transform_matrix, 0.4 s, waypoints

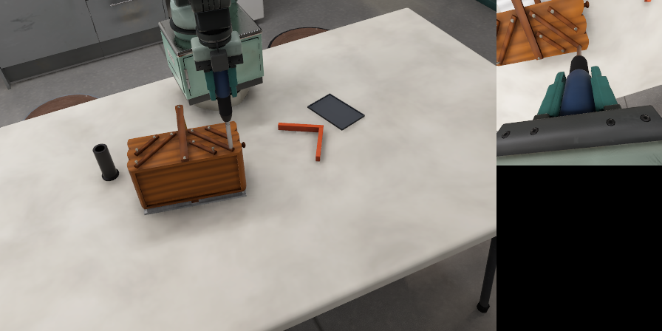R 439 -110 327, 0 0 -100, 22 97 0, 34. Camera 1240 -337 920, -67 22 -70, 39 92 -8
matrix: -0.975 0.222 0.005 0.439 0.222 0.975 0.000 -0.110 -0.005 0.002 -1.000 0.327; gripper: 0.034

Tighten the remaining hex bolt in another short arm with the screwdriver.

matrix: -0.975 0.223 0.006 0.439 0.223 0.975 -0.001 -0.110 -0.006 0.001 -1.000 0.333; gripper: 0.001
